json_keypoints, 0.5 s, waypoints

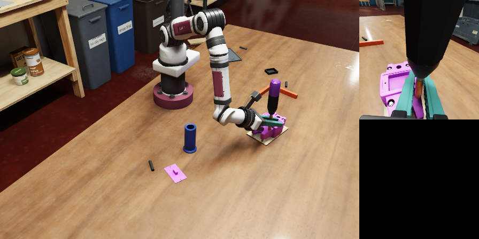R 451 -24 831, 53 75 -40, 81 -59 -2, 15. Camera 630 -968 1528, -42 68 -61, 85 53 0
{"arm": {"points": [387.1, -113.7, 879.7, 436.5, -13.8, 831.8, 465.0, -34.4, 831.1]}}

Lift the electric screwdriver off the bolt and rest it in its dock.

{"arm": {"points": [387.1, -113.7, 873.4, 442.6, -18.2, 825.4, 458.9, -30.0, 825.0]}}
